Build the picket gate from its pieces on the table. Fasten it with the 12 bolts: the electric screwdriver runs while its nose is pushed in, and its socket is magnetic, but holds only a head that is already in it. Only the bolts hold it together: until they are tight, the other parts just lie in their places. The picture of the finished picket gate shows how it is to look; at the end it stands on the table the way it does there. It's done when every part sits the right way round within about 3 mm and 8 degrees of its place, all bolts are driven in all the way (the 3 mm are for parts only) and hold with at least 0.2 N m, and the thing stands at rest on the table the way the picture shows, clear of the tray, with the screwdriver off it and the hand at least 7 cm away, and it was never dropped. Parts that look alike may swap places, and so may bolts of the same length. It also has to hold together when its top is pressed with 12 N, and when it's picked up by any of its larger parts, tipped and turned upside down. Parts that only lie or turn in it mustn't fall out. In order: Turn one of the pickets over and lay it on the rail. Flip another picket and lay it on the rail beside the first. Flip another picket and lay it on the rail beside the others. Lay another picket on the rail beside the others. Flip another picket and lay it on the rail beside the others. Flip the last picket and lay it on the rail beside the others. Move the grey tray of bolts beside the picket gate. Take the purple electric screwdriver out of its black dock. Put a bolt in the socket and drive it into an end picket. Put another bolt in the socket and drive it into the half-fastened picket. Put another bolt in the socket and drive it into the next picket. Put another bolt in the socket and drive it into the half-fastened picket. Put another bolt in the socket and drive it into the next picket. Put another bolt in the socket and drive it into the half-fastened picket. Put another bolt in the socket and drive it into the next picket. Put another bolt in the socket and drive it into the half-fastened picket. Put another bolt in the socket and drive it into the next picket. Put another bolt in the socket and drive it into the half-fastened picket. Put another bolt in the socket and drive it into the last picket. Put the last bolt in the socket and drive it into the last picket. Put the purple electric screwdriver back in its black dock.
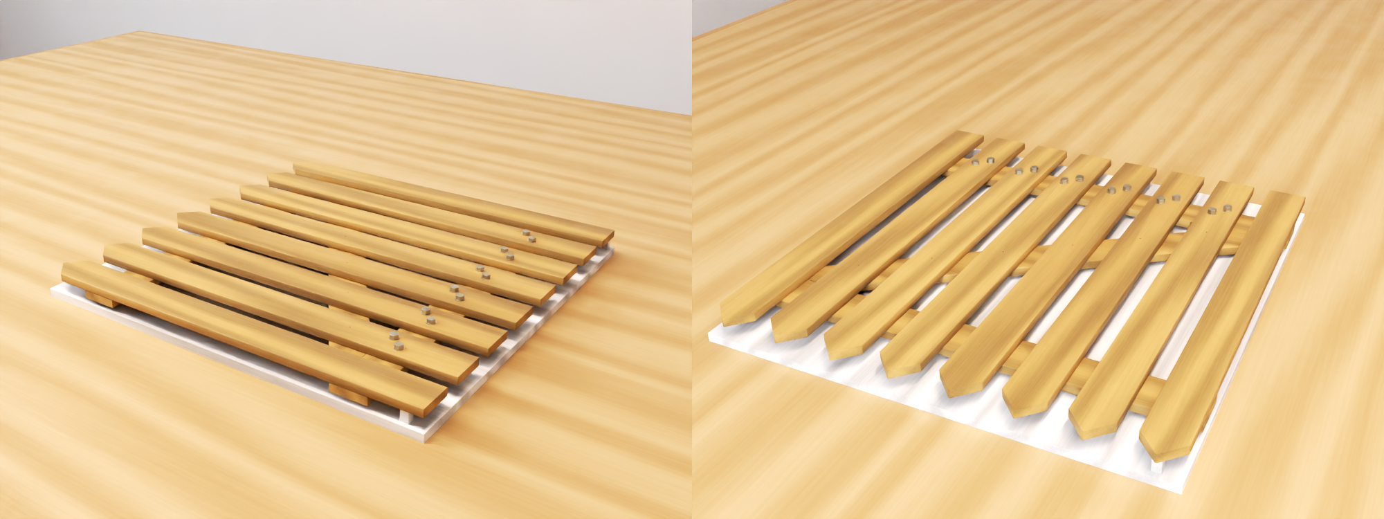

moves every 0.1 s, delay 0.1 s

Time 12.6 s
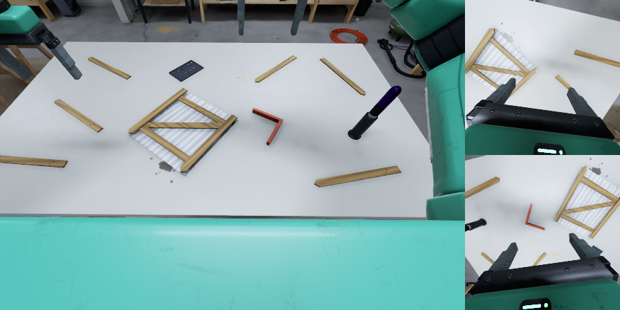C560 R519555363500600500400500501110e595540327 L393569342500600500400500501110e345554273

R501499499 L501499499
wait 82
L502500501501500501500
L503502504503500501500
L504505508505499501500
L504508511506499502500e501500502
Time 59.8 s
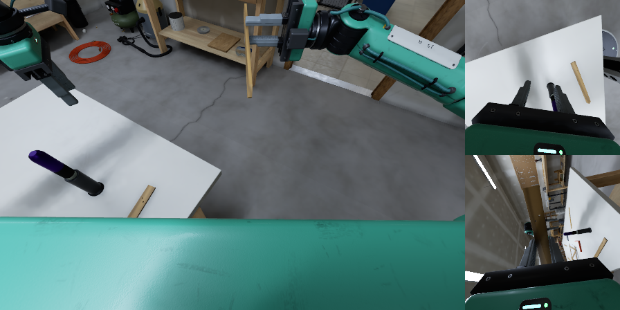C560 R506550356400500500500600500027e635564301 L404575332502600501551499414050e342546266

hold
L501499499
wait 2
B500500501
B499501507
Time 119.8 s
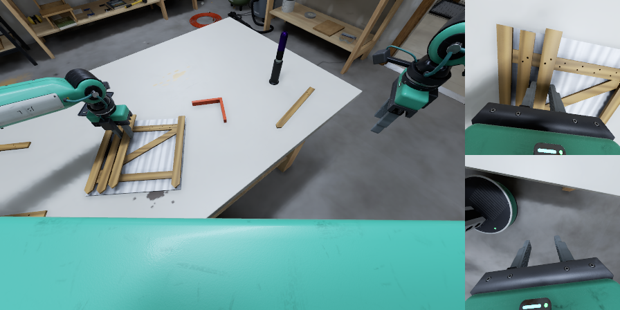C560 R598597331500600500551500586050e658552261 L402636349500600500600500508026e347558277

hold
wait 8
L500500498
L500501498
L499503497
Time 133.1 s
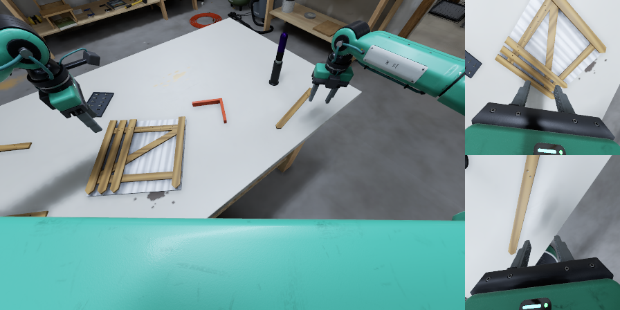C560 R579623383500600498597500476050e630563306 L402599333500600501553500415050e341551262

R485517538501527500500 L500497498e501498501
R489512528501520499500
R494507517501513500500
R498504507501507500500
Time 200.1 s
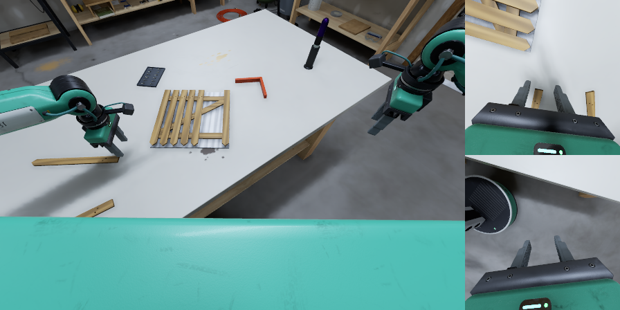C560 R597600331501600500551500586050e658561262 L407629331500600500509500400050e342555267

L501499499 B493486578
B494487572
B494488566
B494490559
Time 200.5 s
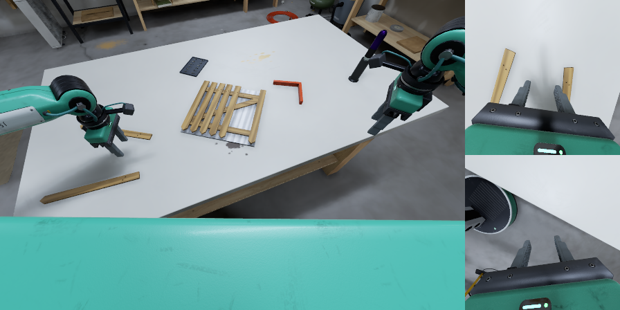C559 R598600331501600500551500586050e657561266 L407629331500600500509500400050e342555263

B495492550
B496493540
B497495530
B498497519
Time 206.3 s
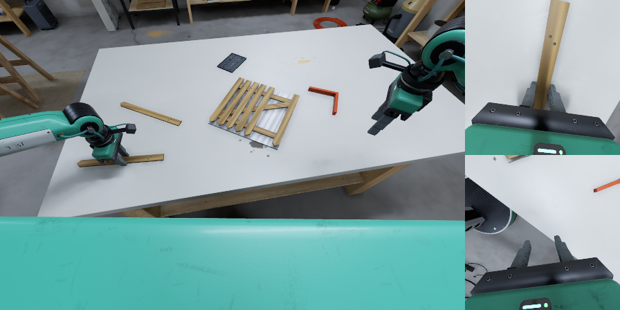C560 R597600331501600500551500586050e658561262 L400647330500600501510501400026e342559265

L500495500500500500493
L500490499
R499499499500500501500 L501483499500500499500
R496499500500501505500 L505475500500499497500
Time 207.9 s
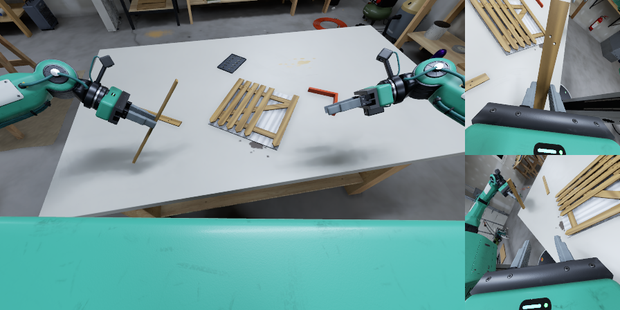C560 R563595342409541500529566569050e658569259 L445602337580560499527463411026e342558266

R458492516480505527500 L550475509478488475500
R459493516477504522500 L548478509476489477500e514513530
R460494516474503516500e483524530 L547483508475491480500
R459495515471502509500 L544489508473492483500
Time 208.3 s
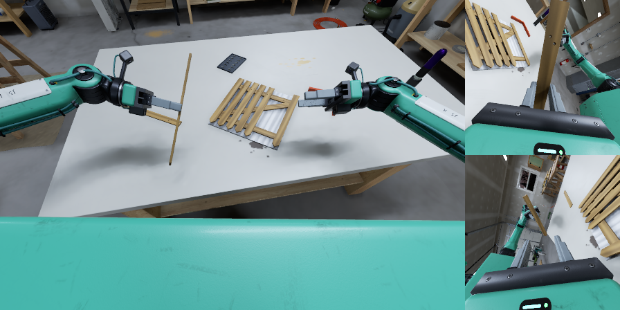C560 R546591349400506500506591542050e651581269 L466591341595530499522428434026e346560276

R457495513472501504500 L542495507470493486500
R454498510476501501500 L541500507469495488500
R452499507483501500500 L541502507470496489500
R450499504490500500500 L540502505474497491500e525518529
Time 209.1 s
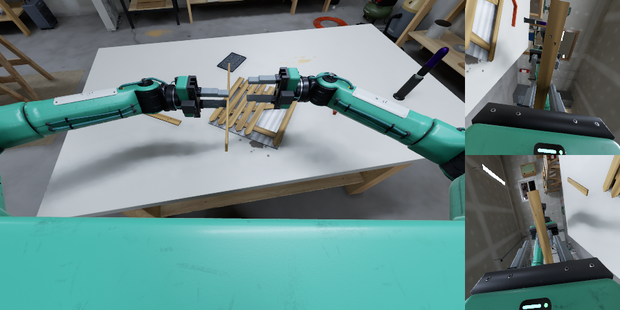C560 R507589355400500500500600499050e634588294 L498589346600501499501400498026e363574299

R480500500 L508499500
R489500499
R495499499
hold
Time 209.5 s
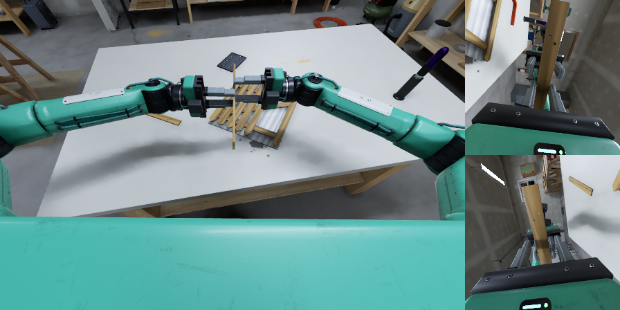C560 R499589356400500500500600500050e629589299 L501589347600500499500400500026e366575302

hold
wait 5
R500500499500500500474
hold
hold
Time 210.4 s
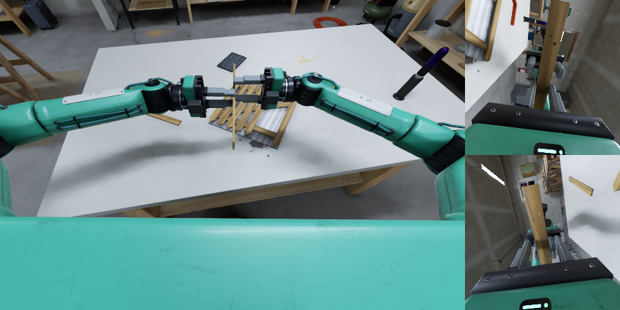C560 R499589356400500500500600500042e629589299 L501589347600500499500400500026e366575302

hold
hold
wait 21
L500499499501500500524
hold
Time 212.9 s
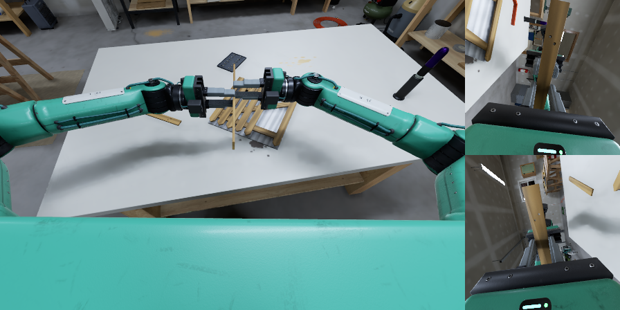C560 R499589356400500500500600500027e629589299 L501589347600500499500400500026e366575302

hold
hold
R500498499
R501498498 L497499498
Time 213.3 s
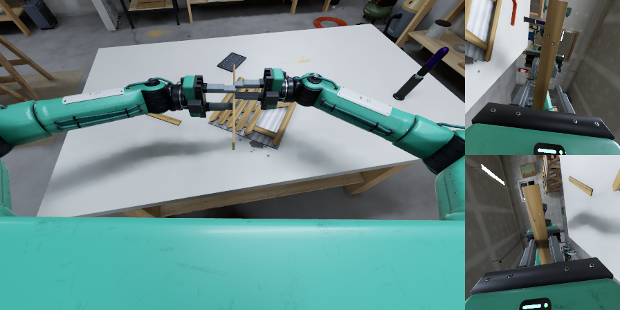C560 R499590356400500500500600500027e629589299 L501589347600500499500400499050e366575302

R502499498 L493499498
R505499498 L484499498
R509499499500500499500 L475499498
R515504503499500495500e508486498 L464499498502500500500
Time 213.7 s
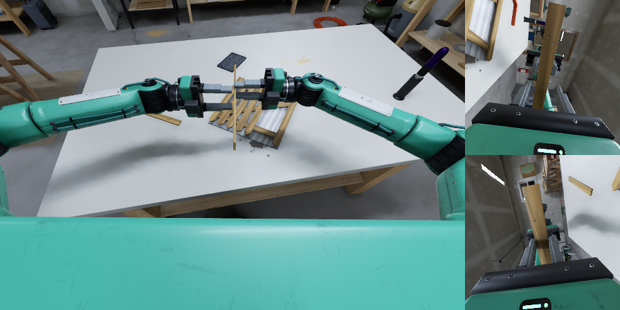C560 R500589355400500500500600500027e629589299 L497589346600500499500400499050e364574299

R519510507497500491500 L457499497504500500500
R522518515495501483500 L453500495509500500500
R523526521493501475500 L452500493513500500500
R525530527492502469500 L451502490517500502500e478491466
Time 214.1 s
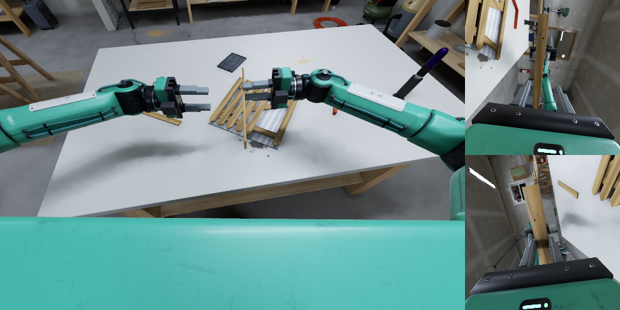C560 R508595359401514500514599495027e633581299 L480590346600501499501400493050e354572288

R526533529491503467500 L451504488520501505500
R528534531491505465500 L451505488521502511500
R529534531492506465500 L451505489520503517500
R530533530493507465500e466456527 L451505490519504523500
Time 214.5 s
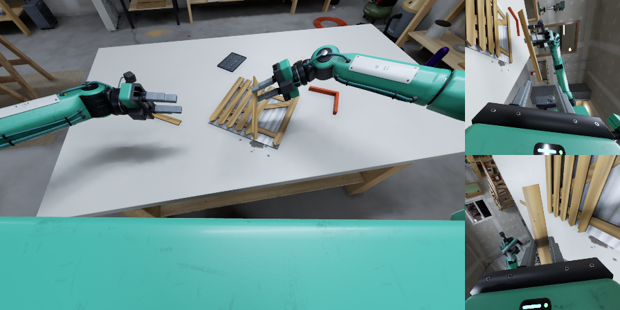C560 R519608371418557499556581482027e629559307 L460591341600509500508406466050e345567272

R530534530494507465500 L451506489518506527500e489477472
R530533530495508464500e453468529 L453507490517507529500
R529530530496508465500 L455506490516508530500
R528532527497508467500 L459508491513509531500
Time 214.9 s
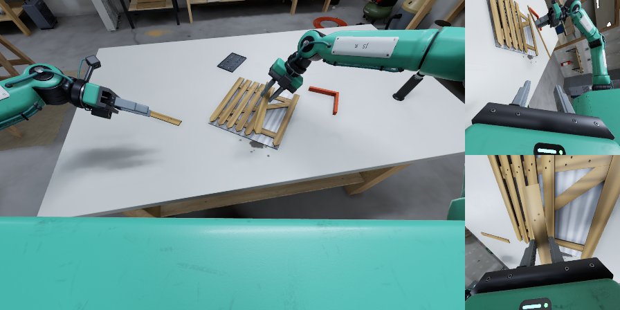C560 R532623385455589499585543469027e614543318 L439594337590544500535427442050e340558259

R524528525498508471500 L462505493511509532500
R518525518500506478500 L465505494509509532500
R511521510500503486500e476516511 L467505494507510533500
R505515503500501493500 L469504494505510534500
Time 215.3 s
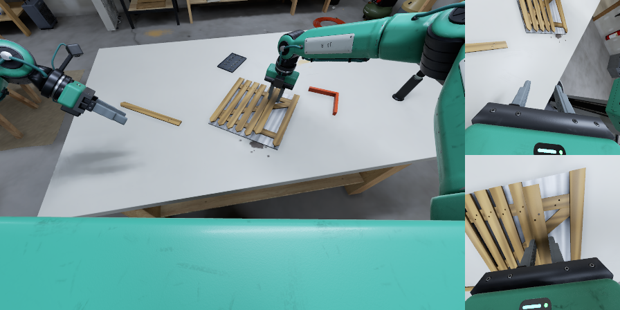C560 R542635395494600499590505458027e595541327 L422598334562578500553458426050e339555254

R502511500 L470503495505510533500
L471503495503510530500
R499501498 L474500496502509527500
L482499497501506520500
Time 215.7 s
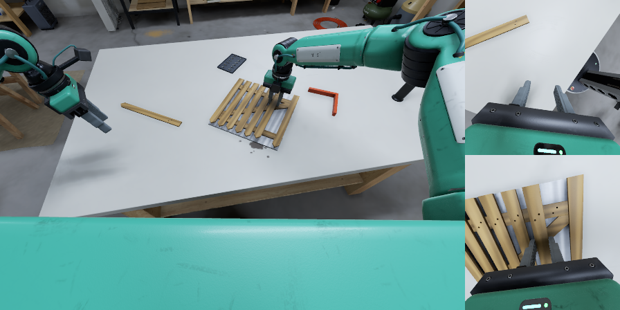C560 R543641397501600499590499457027e592546328 L408601332521598500554489417050e340553258

L489499498501504513500
L495499498500502507500
hold
hold
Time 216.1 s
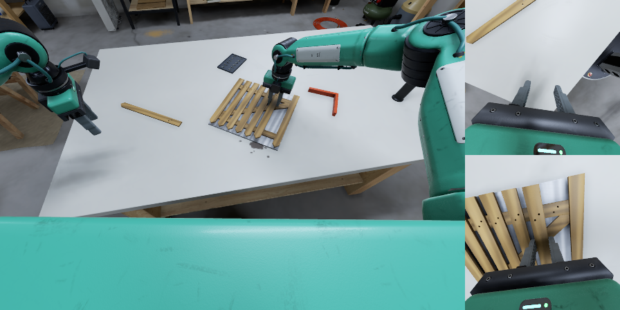C560 R543641397501600499590499457027e593546328 L402601331500600501550500413050e341553261

hold
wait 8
R501500500
R502501501
R502503501
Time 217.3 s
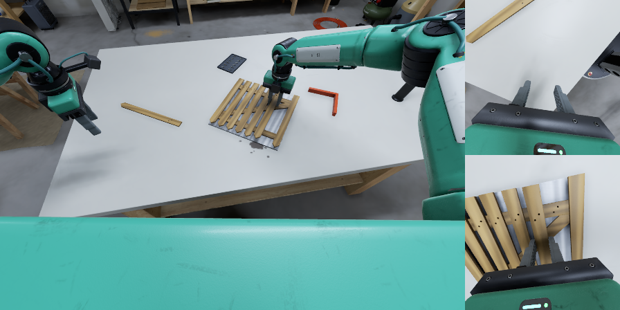C560 R543641397500600499590499457027e593546328 L402601331500600500550500413050e341553261

R501504501
R500506500
R501506500 L501499499
R501505500
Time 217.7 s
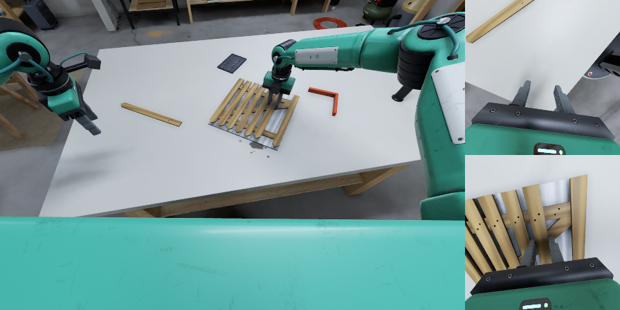C560 R543643398500600499590499457027e592548329 L402601331500600500550500413050e341553261

R501503500
R501502500
hold
hold
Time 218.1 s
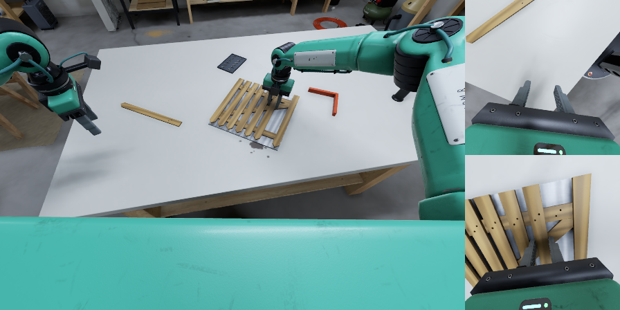C560 R543645398500600499590499457027e591549329 L402601331500600500550500413050e341553262

R501500499
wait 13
R501500498500500500503
hold
hold
hold
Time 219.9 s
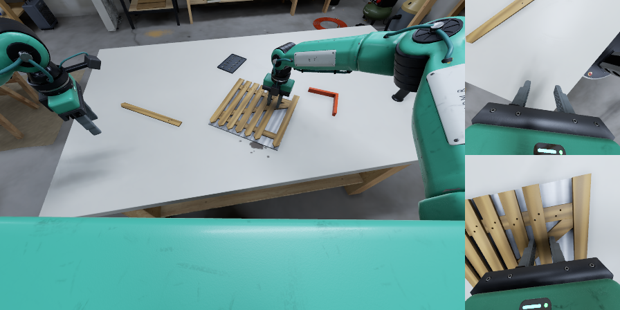C560 R543645398500600499590499457030e591549329 L402601331500600500550500413050e341553262

hold
R501499499
R501497499
R501494499
R501490499
R501487499
R500486499
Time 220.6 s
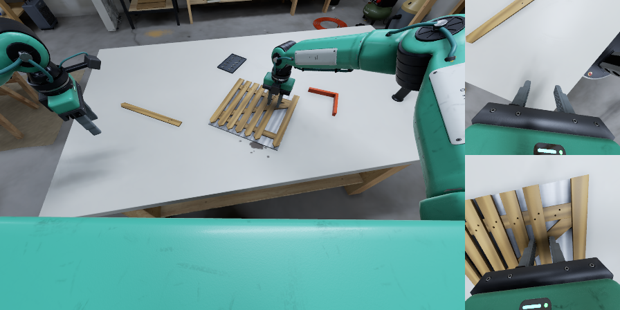C560 R544643398500600499590499457030e592548329 L402601331500600500550500413050e341553261

R500488499
R500491499
R501495499
hold
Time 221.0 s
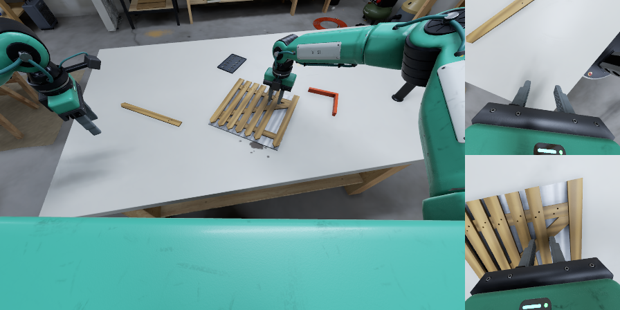C560 R543638398501600499590499457030e593545328 L402601331500600500550500413050e341553261

R500499499
R500499499
hold
hold
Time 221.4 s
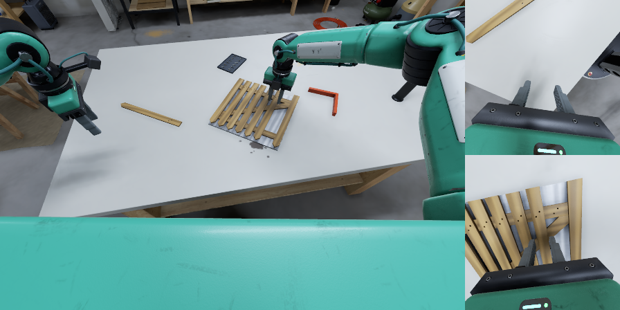C560 R543638398500600499590499457030e592545328 L402601331500600500550500413050e341553261

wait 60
R503497496500499500500 L502501502500502500500
R507495491500496500521 L504504506500504500500
R513491484500491500500 L506509515500507500500
R520487476500485500500 L508513524500511500500
R526482469500480501500 L510519532500516500500
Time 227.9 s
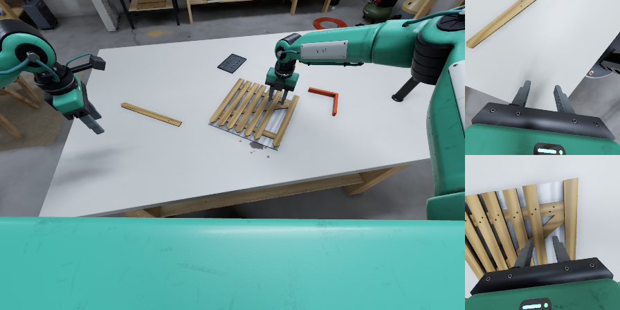C560 R546636394501600499593499463051e597543327 L404603335500600500545500411050e342553265

R530479464500477500500 L512524537501519500500
R532477461500475500500 L512526540501520500500
R533477460500475500500e540483470 L512526541501521500500
R534478460499475500500 L512526541501521501500e522507538
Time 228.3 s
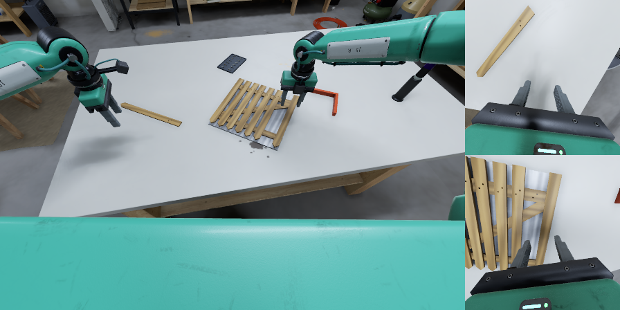C560 R557628381501600500600499494051e614535317 L408613350500600500521500402050e347556278

R534478459499475500500e540492465 L512527541501521501500
R534478458499474500500e544505461 L512528541501521500500
R534479458499474500500 L513528542501521500500
R533476459499475500500 L512523540501519500500
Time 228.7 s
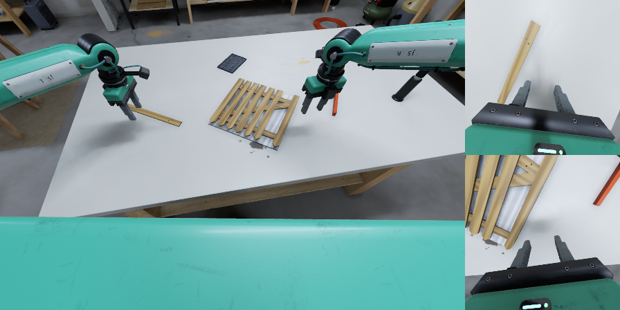C560 R569620366501600500597499525051e632532301 L412623365500600500494500400050e357560293

R531476459499475500500 L509520535501517500500
R531476458499475500500 L506514526501513500500
R532476457500475499500 L504509518501509500500
R530478460500476499500 L502504510501505500500
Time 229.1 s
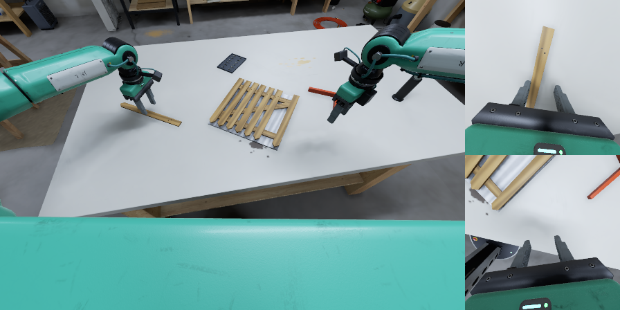C560 R584610347500600500578500562051e647533281 L416633382500600500466500406050e366564304

R526480464499478500500
R521485473499483500500
R515490481499489499500
R509494489499494499500
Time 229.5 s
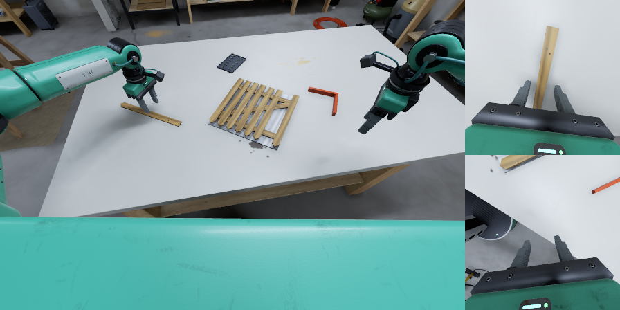C560 R595602333500600501555499583051e656539263 L417635385500600500462500407050e368565307

hold
hold
L499499499
hold
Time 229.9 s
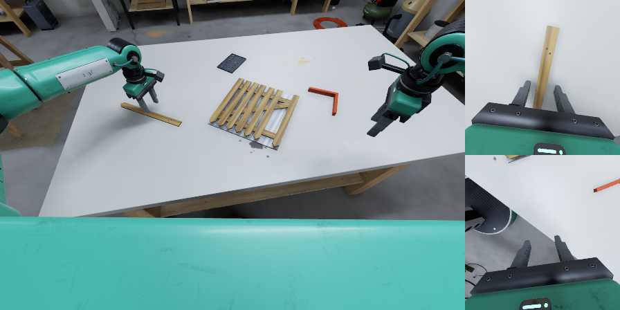C560 R597601330501600500551499586051e657540259 L417635385500600500462500407050e368565306

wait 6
L499500499
L497503500e502499502
L495508500
L492513501
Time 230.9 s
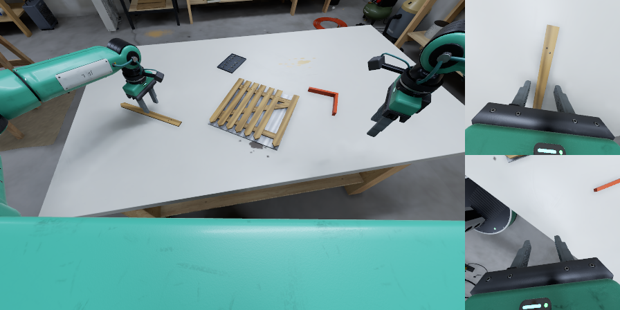C560 R597601330501600500551500586051e657540260 L416635385500600500462500407050e368565306

L490519502
L489521502
L491521501
L495516501
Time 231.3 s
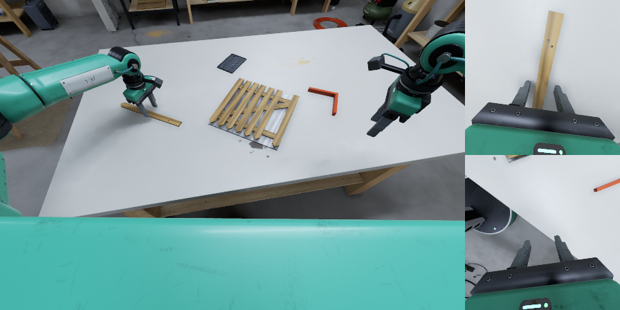C560 R597601330501600500551500586051e657540260 L412643386500600500462500407050e369567306

L498511500
L500505500
L500502499
hold
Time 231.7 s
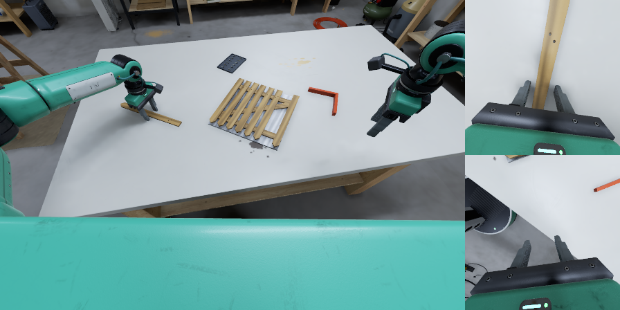C560 R597601330501600500551500586051e657540260 L411648387500600500462500407050e369570306

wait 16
L501499499
L500499499500500500482
L500498499
hold
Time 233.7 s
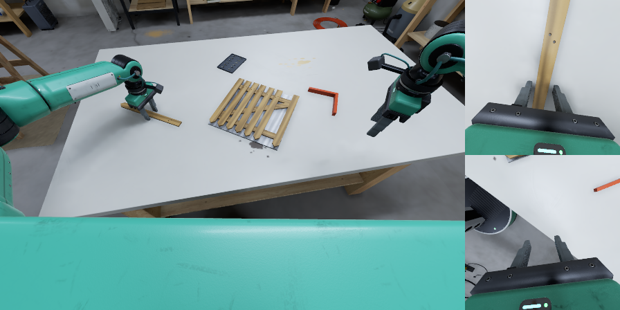C560 R597601330501600500551500586051e657540260 L411648387500600500462500407044e369570306

hold
L500499499500500500496
hold
L500499499500500500496
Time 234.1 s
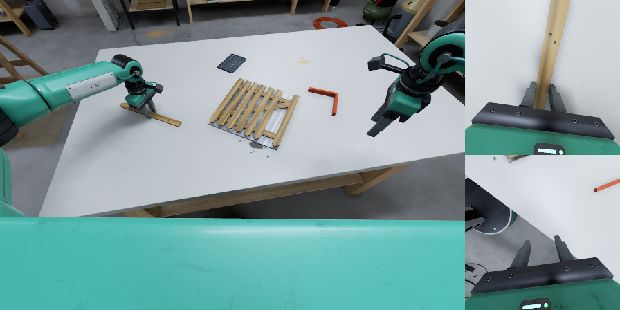C560 R597601330501600500551500586051e657540260 L411648387500600500462500407028e369570306

hold
hold
L500497499
L500493499500500500493
L500486500
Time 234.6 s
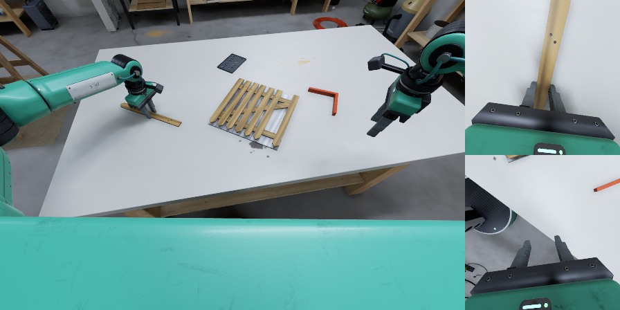C560 R597601330501600500551500586051e657540260 L411648387500600500462500407026e369570306

L500479498501500498500
L501471492500499495500
L503466482500498491500
L506462472499497486500
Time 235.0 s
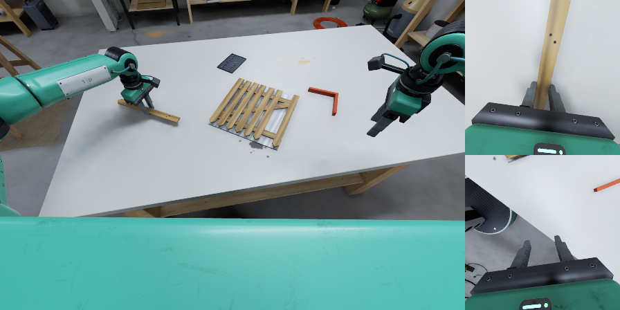C560 R597601330501600500551500586051e657540259 L411640385503600500463501407026e367567304

L507461463499496482500
L507462459498495478500
L508463456497494476500e470494457
Re499496502 L508462455497494475500
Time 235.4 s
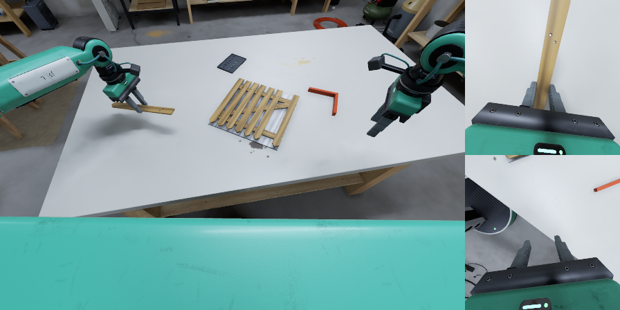C560 R597601330501600500551500586051e657540260 L414624372526597501469509405026e355564291

R497499500500501501500 L509460456497494475500
R491498502500504503500 L510461458496494475500
R482499506499508506500 L513463461493493475500
R470498513499514511500 L518465465490491476500
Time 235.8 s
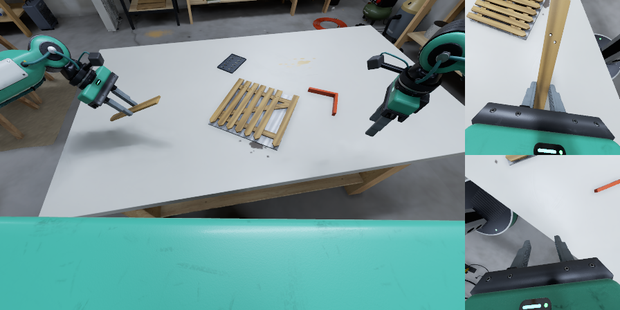C559 R596601331499600500553501585051e657539261 L418609354557582501482514403026e344561271

R459498517498518516500 L525468470486488476500
R453498518497521520500e491494523 L533471475481486477500
R450497518495521523500 L537472478478485477500
R452495518494521527500 L539473478476486477500
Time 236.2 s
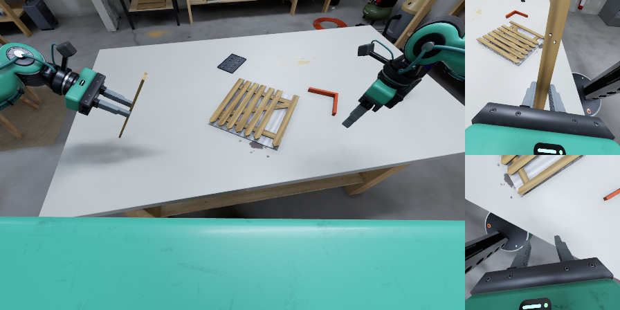C560 R580600338478598499570516569051e654537269 L428596342581558499501498400026e340560260

R453494516492519529500 L538474478474488477500
R454492514490518530500 L538474478473491477500
R455492514489516531500e495514513 L538477480473492478500
R457492514489514532500 L538480483473494480500e502509508
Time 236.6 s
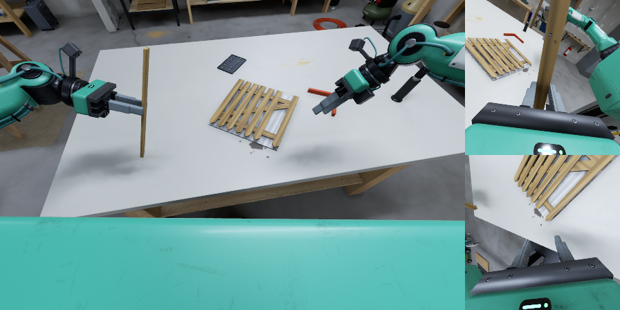C560 R560599345442582499573552544051e652541275 L444585333596529499511460409026e340561257

R460491513488511532500 L539485489472496483500
R464490512487509533500 L541492500472498487500
R468491512487507533500 L542503510472499492500
R470491512488506532500 L544511519472499496500
